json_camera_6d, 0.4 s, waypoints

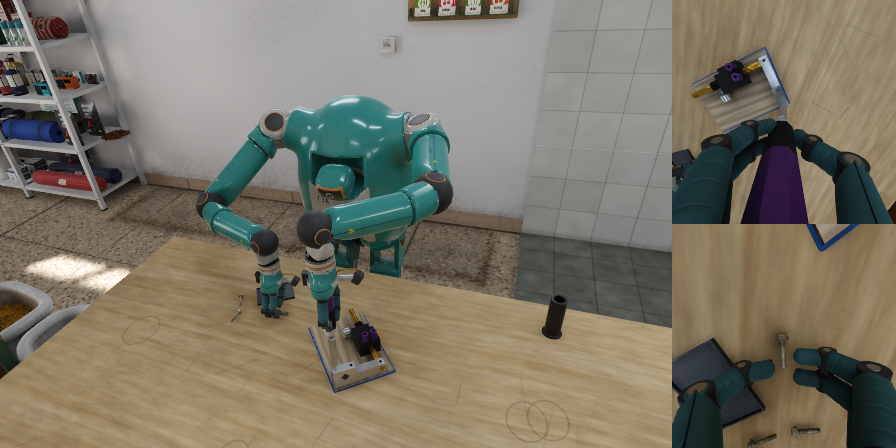R -170 252 1307, 8 86 50, -23 50 -84, 17, tips 0 -17 130, 12 17 131, -12 16 131. L -14 208 969, 11 84 53, -14 54 -83, 16, tips 0 16 145, 12 -16 147, -12 -19 146. Base. Camera 906, -9 -84 -53
{"right": {"position": [-0.170, 0.252, 1.307], "rotation": [0.971, 0.048, -0.234, -0.226, 0.500, -0.836], "gripper": 0.017, "thumb": [0.000, -0.017, 0.130], "index": [0.012, 0.017, 0.131], "middle": [-0.012, 0.016, 0.131]}, "left": {"position": [-0.014, 0.208, 0.969], "rotation": [0.984, -0.013, -0.178, -0.143, 0.536, -0.832], "gripper": 0.016, "thumb": [0.000, 0.016, 0.145], "index": [0.012, -0.016, 0.147], "middle": [-0.012, -0.019, 0.146]}, "base": [0.000, 0.000, 0.000]}

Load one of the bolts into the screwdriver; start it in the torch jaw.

{"right": {"position": [-0.170, 0.252, 1.307], "rotation": [0.971, 0.048, -0.234, -0.226, 0.500, -0.836], "gripper": 0.017, "thumb": [0.000, -0.017, 0.130], "index": [0.012, 0.017, 0.131], "middle": [-0.012, 0.016, 0.131]}, "left": {"position": [-0.013, 0.214, 0.972], "rotation": [0.984, -0.014, -0.178, -0.143, 0.536, -0.832], "gripper": 0.002, "thumb": [0.000, -0.013, 0.128], "index": [0.012, 0.010, 0.135], "middle": [-0.012, 0.007, 0.134]}, "base": [0.000, 0.000, 0.000]}
